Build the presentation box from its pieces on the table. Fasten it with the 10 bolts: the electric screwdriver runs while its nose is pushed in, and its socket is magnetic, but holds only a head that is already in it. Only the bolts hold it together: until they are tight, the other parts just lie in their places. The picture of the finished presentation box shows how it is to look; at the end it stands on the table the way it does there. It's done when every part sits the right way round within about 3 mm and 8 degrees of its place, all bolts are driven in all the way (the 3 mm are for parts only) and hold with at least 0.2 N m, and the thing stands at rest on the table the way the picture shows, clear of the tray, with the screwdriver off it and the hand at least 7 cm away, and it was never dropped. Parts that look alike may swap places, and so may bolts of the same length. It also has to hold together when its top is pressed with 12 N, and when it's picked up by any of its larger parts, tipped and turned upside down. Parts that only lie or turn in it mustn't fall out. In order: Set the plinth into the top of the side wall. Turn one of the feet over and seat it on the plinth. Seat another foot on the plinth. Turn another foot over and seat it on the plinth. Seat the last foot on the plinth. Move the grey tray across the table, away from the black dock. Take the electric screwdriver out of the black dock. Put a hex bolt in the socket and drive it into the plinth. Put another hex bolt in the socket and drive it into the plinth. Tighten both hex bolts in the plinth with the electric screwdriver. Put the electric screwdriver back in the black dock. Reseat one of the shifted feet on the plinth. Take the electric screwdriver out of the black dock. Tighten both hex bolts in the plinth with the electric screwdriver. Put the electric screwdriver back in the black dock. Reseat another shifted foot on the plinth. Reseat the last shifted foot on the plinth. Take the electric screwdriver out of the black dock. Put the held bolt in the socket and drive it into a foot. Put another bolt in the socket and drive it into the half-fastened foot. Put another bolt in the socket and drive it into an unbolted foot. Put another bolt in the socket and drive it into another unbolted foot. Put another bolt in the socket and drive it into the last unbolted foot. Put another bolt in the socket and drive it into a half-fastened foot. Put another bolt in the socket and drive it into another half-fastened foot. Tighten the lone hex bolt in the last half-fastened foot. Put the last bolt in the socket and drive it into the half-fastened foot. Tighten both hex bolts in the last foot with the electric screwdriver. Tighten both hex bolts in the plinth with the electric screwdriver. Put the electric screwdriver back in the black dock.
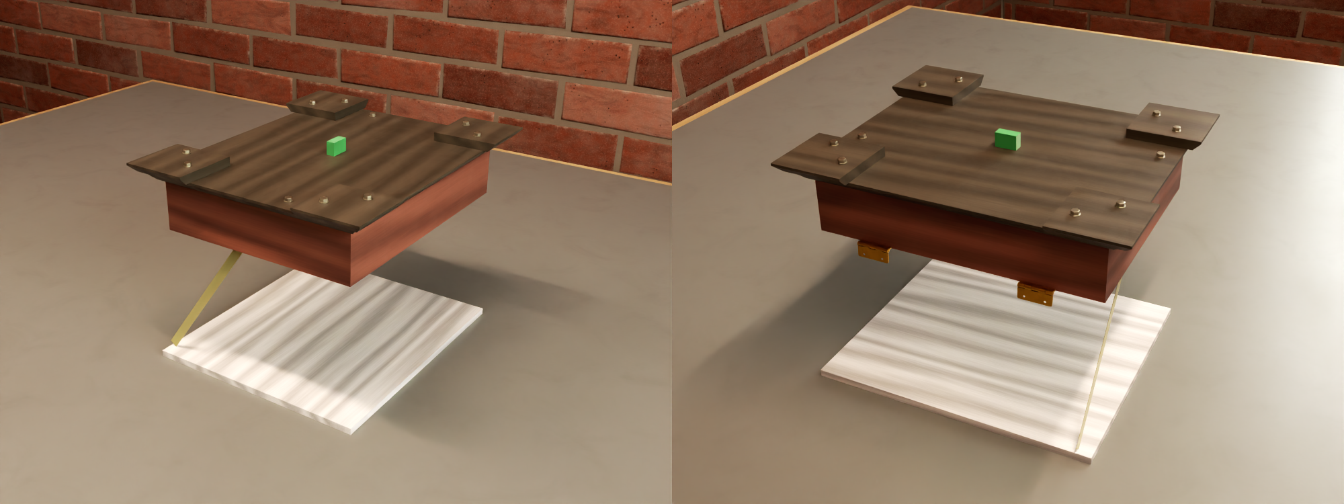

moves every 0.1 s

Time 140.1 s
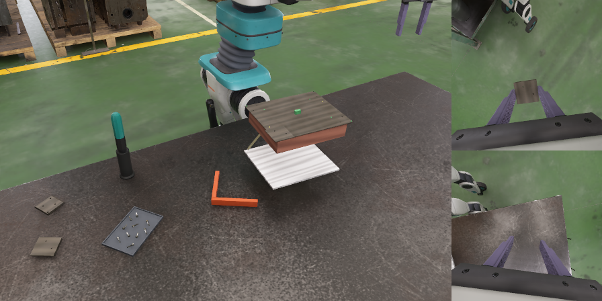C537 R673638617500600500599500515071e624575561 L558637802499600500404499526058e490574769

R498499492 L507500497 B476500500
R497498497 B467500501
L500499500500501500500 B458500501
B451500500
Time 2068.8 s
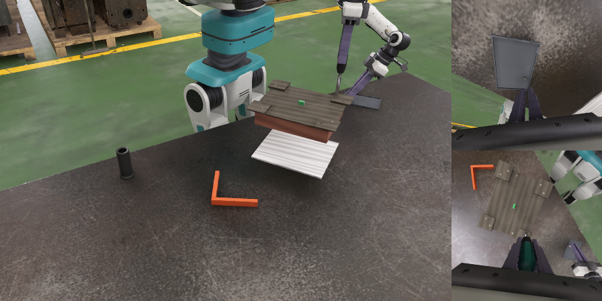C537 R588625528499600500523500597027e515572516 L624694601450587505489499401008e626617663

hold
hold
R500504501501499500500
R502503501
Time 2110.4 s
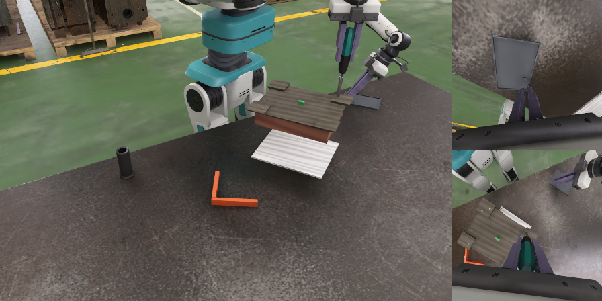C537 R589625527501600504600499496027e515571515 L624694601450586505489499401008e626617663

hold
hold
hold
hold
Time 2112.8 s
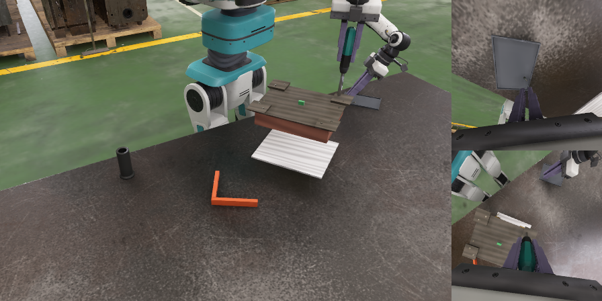C537 R590624527501600504596500473027e516570516 L624694601450586505489499401008e626617663

R499502502500516500500
R499503502500516500500
R500502500501516500500
R500502499501516500500
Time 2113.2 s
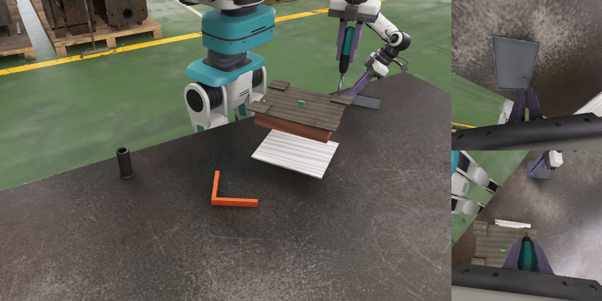C537 R590624527502600504587500451027e515569516 L624694601450586505489499401008e626617663

R500502499500516500500
R501502500500516500500
R501502500500516500500
R501502501500515500500
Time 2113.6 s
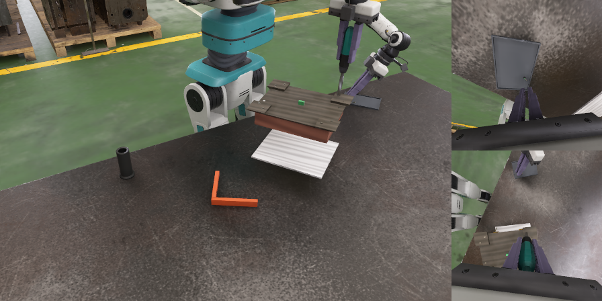C537 R590624527503600503573500431027e514569515 L624694601450586505489499401008e626617663

R500502502500515500500
R500502502500516500500
R499502500500516500500
R499503499501516500500
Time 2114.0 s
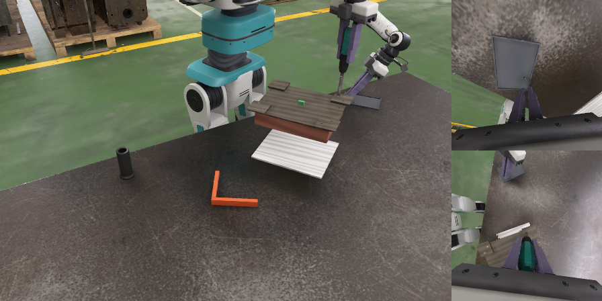C537 R590624527504600502554500416027e514568515 L624694601450586505489499401008e626617663

R500503499501516500500
R500503500500516500500
R501502500500516500500
R501503500500517500500
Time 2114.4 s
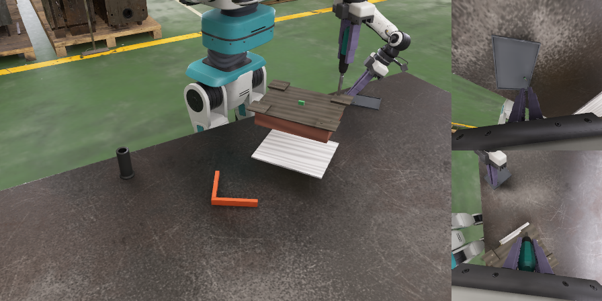C537 R590624527504600501532500405027e513568515 L624694601450586505489499401008e626617663

R500503500500520500500
R500503501500518500500
R500503501500510500500
hold
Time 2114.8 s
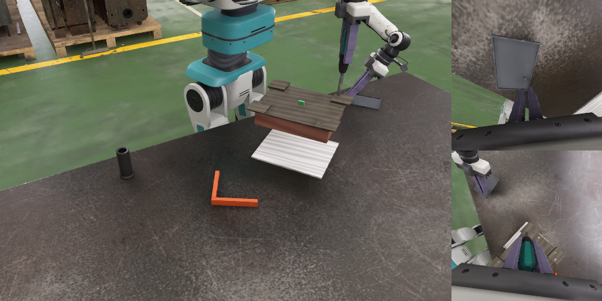C537 R590624527504600500512499401027e514568515 L624694601450586505489499401008e626617663

hold
hold
hold
R500502500
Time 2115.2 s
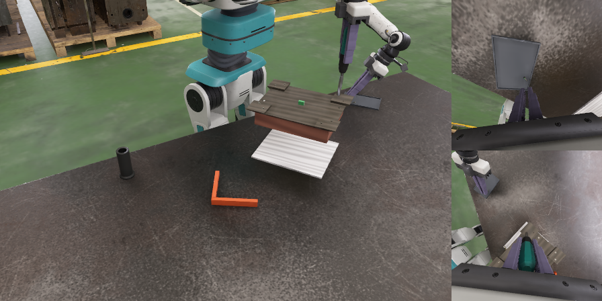C537 R590624527504600500512499401027e514567515 L624694601450586505489499401008e626617663

R500500501
R500499501
R500498501
R500498501
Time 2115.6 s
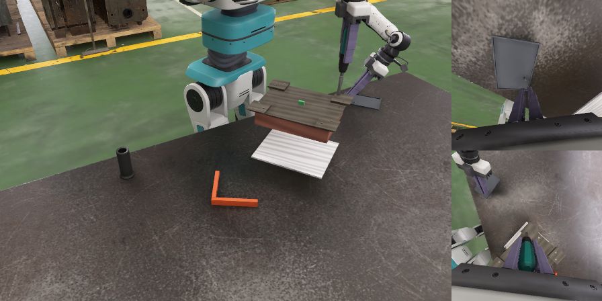C537 R590624527504600500512500401027e514567515 L624694601450586505489499401008e626617663

hold
hold
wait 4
R500500500
R501501500
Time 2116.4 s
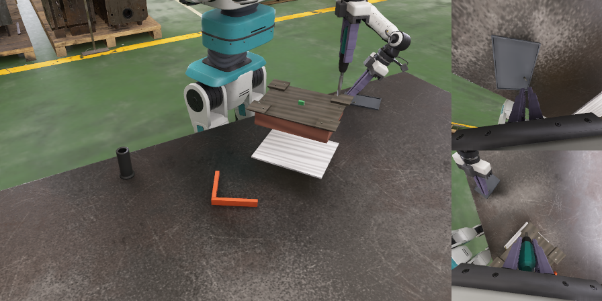C537 R590624527504600500512500401027e514567515 L624694601450586505489499401008e626617663

R501502501500498500500
R500502502500492500500
R499502502500487500500
R498502501501485500500
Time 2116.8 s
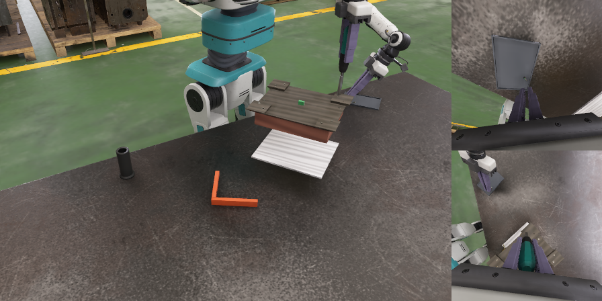C537 R590624528504600500523499403027e514568515 L624694601450586505489499401008e626617663

R498502500501484500500
R499503499501484500500
R500503499500484501500
R501503498500484501500
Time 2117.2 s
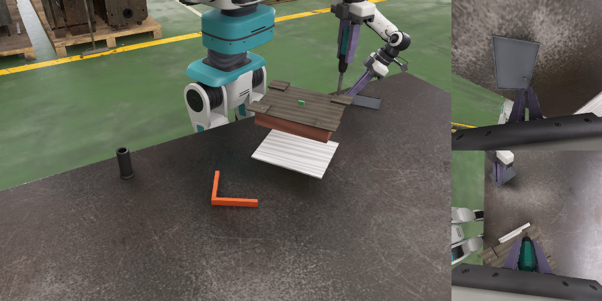C537 R589624528504600502546500411027e514569515 L624694601450586505489499401008e626617663

R501503499500484500500
R500502499500484500500
R500502500500484500500
R500502501500484500500
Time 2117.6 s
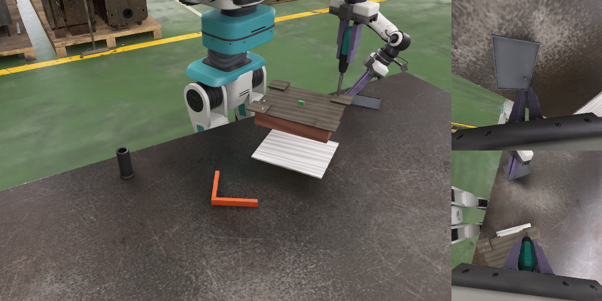C537 R590624528503600503566501425027e514569515 L624694601450586505489499401008e626617663

R499502501499484499500
R499502500500484499500
R499502499500484500500
R500502499500484500500
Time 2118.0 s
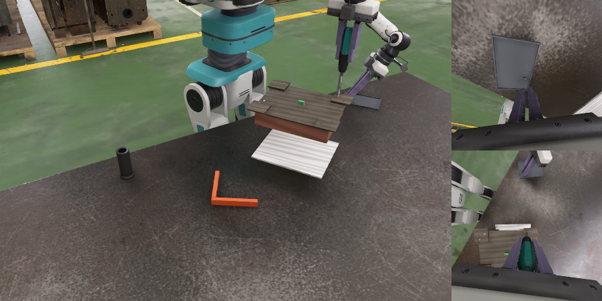C537 R589624528503600503582500443027e514570515 L624694601450586505489499401008e626617663

R501502499500484500500
R501502499500484500500
R501503499500484500500
R501503499500484500500
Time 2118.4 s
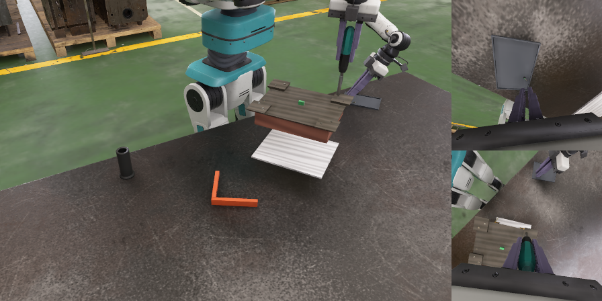C537 R589624528501600504594500465027e515570516 L624694601450586505489499401008e626617663

R501502500500483500500
R501503500499481500500
R501503500500481500500
R500503499500489500500
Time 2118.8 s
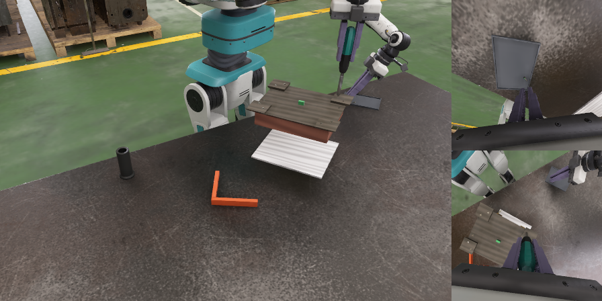C537 R590624528500600504600501491027e516571516 L624694601450586505489499401008e626617663

hold
hold
hold
hold
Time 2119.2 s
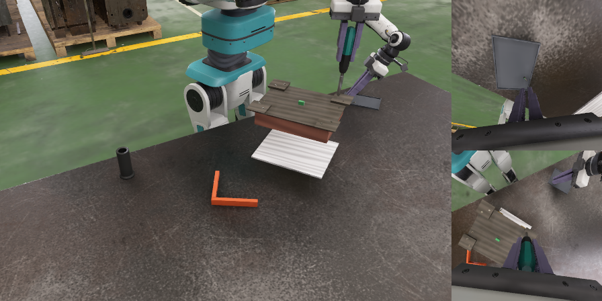C537 R590624528500600504600500494027e516571516 L624694601450586505489499401008e626617663

hold
hold
hold
hold
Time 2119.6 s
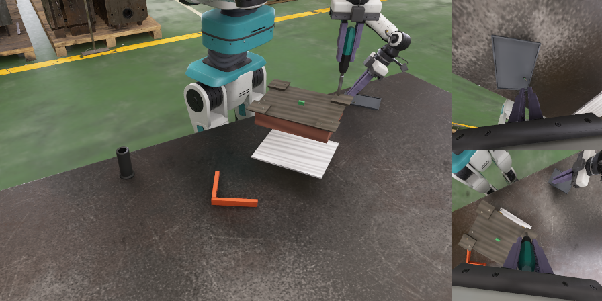C537 R590624528500600504600501494027e516571516 L624694601450586505489499401008e626617663

hold
hold
hold
hold
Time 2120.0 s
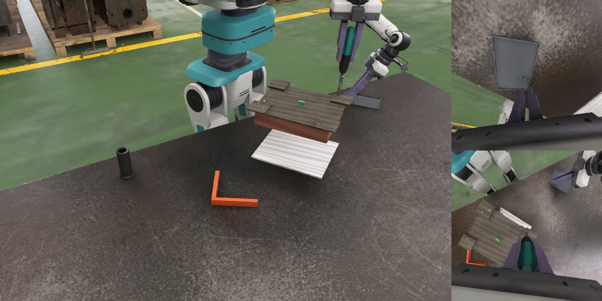C537 R590624528500600504600501494027e516571516 L624694601450586505489499401008e626617663

hold
hold
hold
hold
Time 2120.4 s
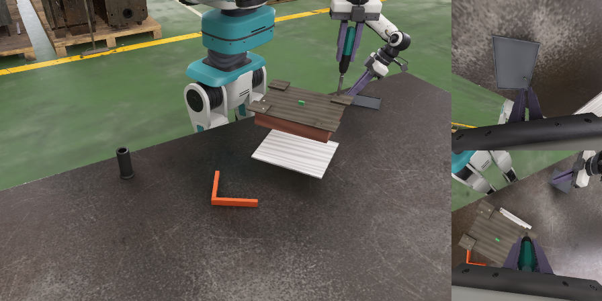C537 R590624528500600504600501494027e516571516 L624694601450586505489499401008e626617663

hold
hold
hold
hold
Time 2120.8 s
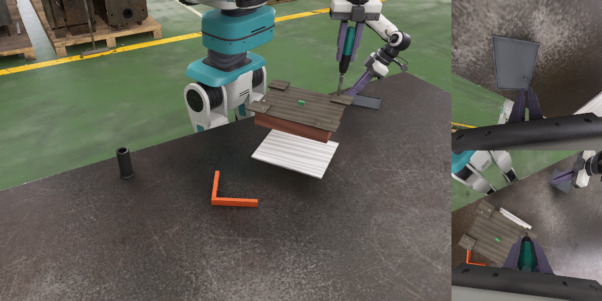C537 R590624528500600504600500494027e516571516 L624694601450586505489499401008e626617663

hold
hold
hold
hold
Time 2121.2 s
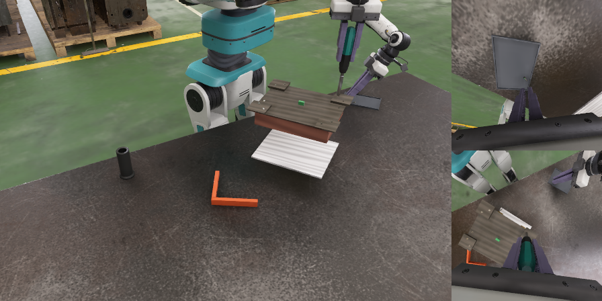C537 R590624528500600504600501494027e516571516 L624694601450586505489499401008e626617663

hold
hold
hold
hold
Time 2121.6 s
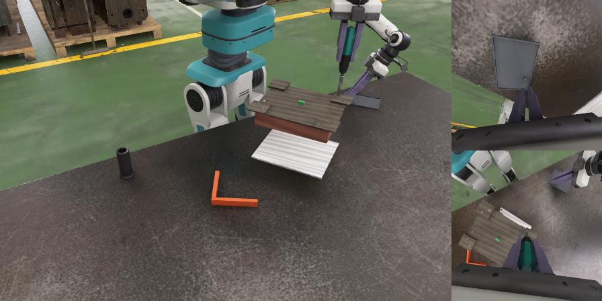C537 R590624528500600504600501494027e516571516 L624694601450586505489499401008e626617663

hold
hold
hold
hold
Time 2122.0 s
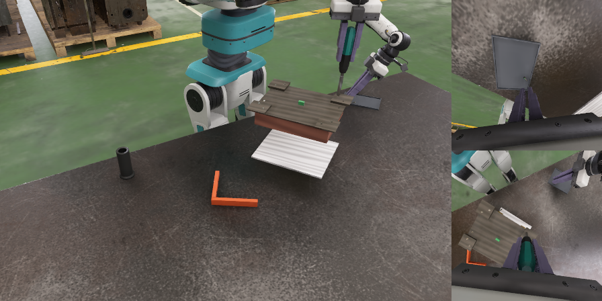C537 R590624528500600504600501494027e516571516 L624694601450586505489499401008e626617663

hold
hold
hold
hold
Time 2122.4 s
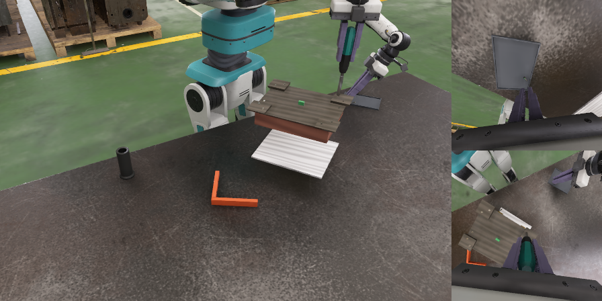C537 R590624528500600504600501494027e516571516 L624694601450586505489499401008e626617663

hold
hold
hold
hold
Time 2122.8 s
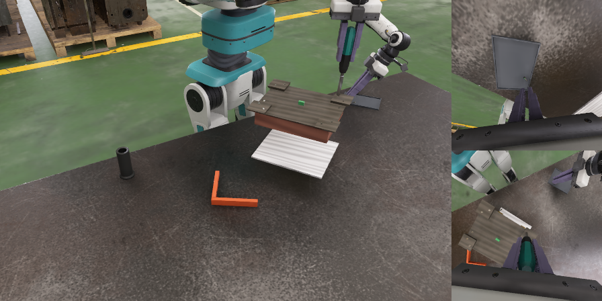C537 R590624528500600504600500494027e516571516 L624694601450586505489499401008e626617663

hold
hold
hold
hold
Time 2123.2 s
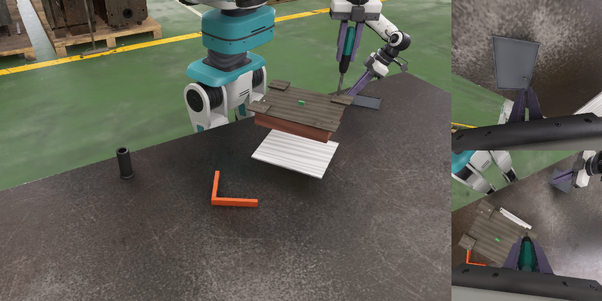C537 R590624528500600504600500494027e516571516 L624694601450586505489499401008e626617663

hold
R500501500
R500499500500499500500
R500498500500498500500
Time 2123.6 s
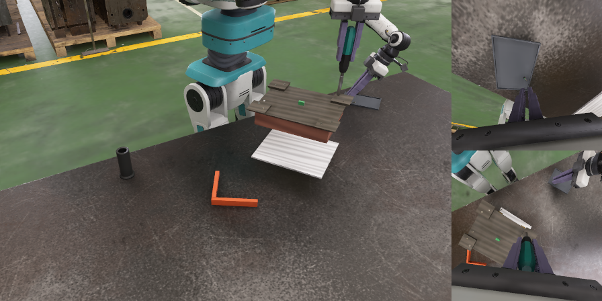C537 R590624528500600504600501495027e516571516 L624694601450586505489499401008e626617663

R500497500500494499500
R499497500500481499500
R499498500499468500500
R499500500499460500500
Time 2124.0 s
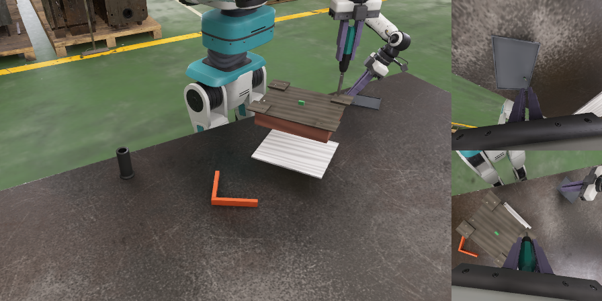C537 R589624528499600503597500523027e516571516 L624694601450586505489499401008e626617663

R499500500499456500500
R499499500500454500500
R500498500500454501500
R500499499500455501500
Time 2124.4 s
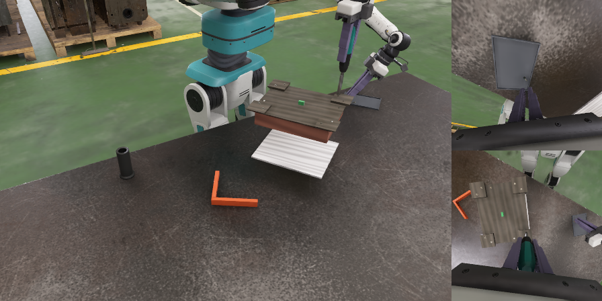C537 R589624528497600502561500580027e518571517 L624694601450586505489499401008e626617663

R500499499500460501500
R500499499500472500500
R500500500500484500500
hold
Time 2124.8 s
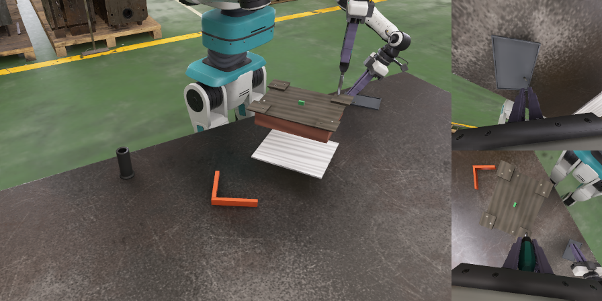C537 R589624528496600501520500598027e519572518 L624694601450586505489499401008e626617663

R499500500500499500500
R499500500
hold
hold
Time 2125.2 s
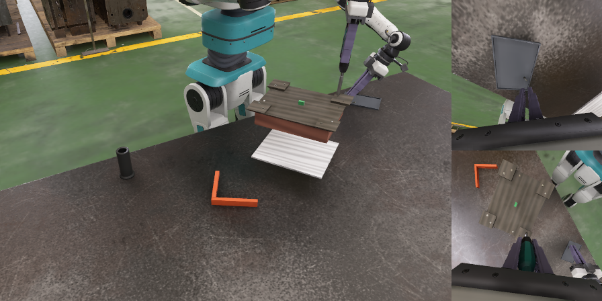C537 R589624528496600501519500598027e518572518 L624694601450586505489499401008e626617663

R501499500
R501499500500499500500
R500499500
R500499500500500500500
hold
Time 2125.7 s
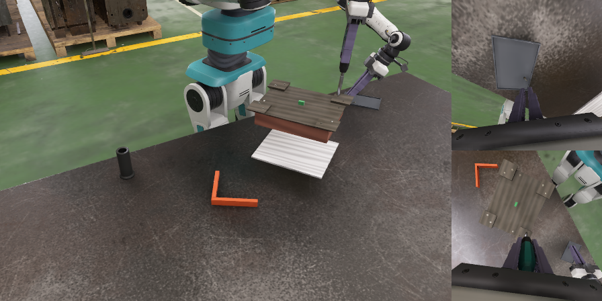C537 R589624528496600501518500598027e519572518 L624694601450586505489499401008e626617663

hold
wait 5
R499501500
R500502500500505500500
R500502500500519500500e498498499
